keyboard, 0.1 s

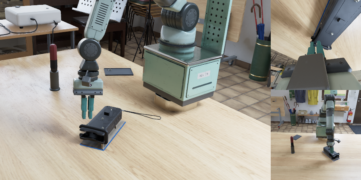R -133 551 1015, 0 98 -21, 97 5 23, 10. Camera 1405, 2 40 91, 100 -6 0

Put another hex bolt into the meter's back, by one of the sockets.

> a4 r5 w12 q3 z3
